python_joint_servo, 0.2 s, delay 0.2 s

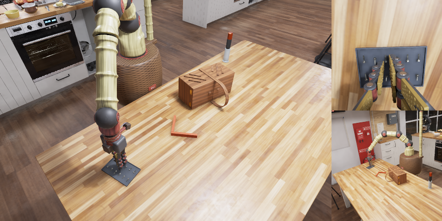R joints 43 43 29 64 0 43 32, 543 -475 792, 0 0 -100, 97 26 0, 11. Torso joints 225. Base. Camera 1090 -685 1587, -55 49 -67, 68 73 -2
arm.servo_j([0.749, 0.757, 0.510, 1.118, 0.002, 0.749, 0.562])
arm.gripper.move(0.011)
torso.move(0.225)
base.move(0.000, 0.000, 0.000)

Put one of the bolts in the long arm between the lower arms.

arm.servo_j([0.750, 0.769, 0.511, 1.112, 0.001, 0.745, 0.480])
